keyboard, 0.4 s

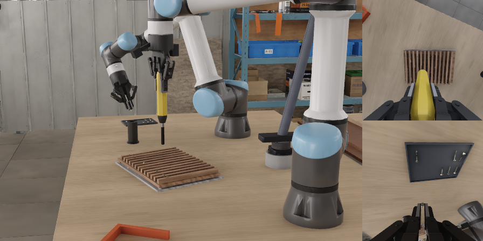R -233 439 2198, 36 84 -41, 90 -20 38, 6. L -61 242 1524, 0 100 0, -50 0 87, 29. Camera 539, 0 23 97, 100 0 0

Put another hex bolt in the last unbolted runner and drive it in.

R> d5 r24 s88 i12 e9 l7 x1 L> x9
